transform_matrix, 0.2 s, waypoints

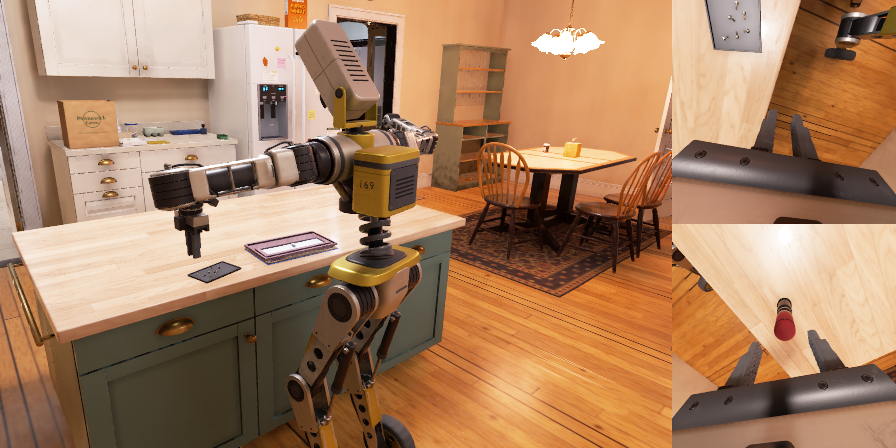R 347 -664 252, 0 0 -100, 85 -53 0, 64. L 360 325 142, 1 0 -100, -100 10 -1, 21. Base. Camera -730 1027 620, 60 -74 -30, -77 -63 2
right matrix: 0.528 0.850 -0.001 0.347 0.850 -0.528 0.000 -0.664 0.000 -0.001 -1.000 0.252; gripper: 0.064
left matrix: -0.095 -0.995 0.006 0.360 -0.995 0.095 0.000 0.325 -0.001 -0.006 -1.000 0.142; gripper: 0.021
base: 0.000 0.000 0.000

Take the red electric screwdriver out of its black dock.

right matrix: 0.527 0.850 -0.001 0.348 0.850 -0.527 0.001 -0.663 0.000 -0.001 -1.000 0.240
